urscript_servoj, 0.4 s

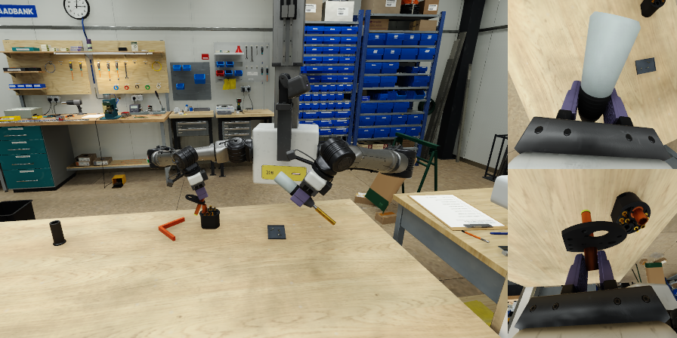R joints 67 77 -55 131 111 -95 -63, 337 -311 208, -15 28 -95, -88 -48 0, 20. L joints 101 33 -83 81 -56 81 -49, 574 92 330, -10 -57 -82, -98 18 0, 37. Torso joints 225. Base. Camera 1397 116 689, -93 -18 -32, -19 98 -1
servoj([1.1696, 1.3419, -0.9558, 2.2862, 1.9426, -1.6582, -1.0996]) # right
rq_move(200) # right
servoj([1.7635, 0.5727, -1.4557, 1.4181, -0.9760, 1.4054, -0.8585]) # left
rq_move(153) # left
set_torso([0.225])
set_base([0.000, 0.000, 0.0000])

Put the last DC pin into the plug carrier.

servoj([1.0638, 1.5608, -0.9490, 2.3951, 2.2016, -1.4697, -1.2480]) # right
rq_move(255) # right
servoj([1.7642, 0.5717, -1.4543, 1.4136, -0.9743, 1.4075, -0.8612]) # left
rq_move(255) # left
